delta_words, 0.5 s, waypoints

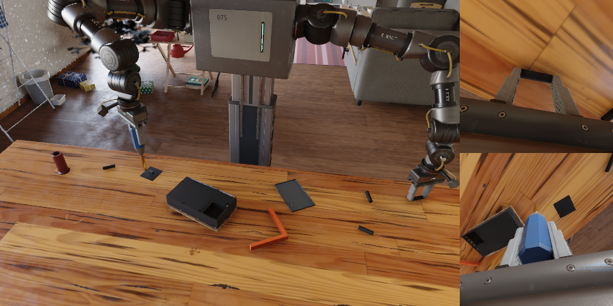R -317 630 884, 0 100 0, -67 0 74, 34. L 674 870 836, 0 100 0, -98 0 -21, 47. Base. Camera 892, -1 62 78, 100 2 0

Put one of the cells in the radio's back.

R right 52 down 4 near 8 tipnear 3 ccw 13 tipright 4 close 34 L left 18 up 49 near 1 tipleft 1 close 10
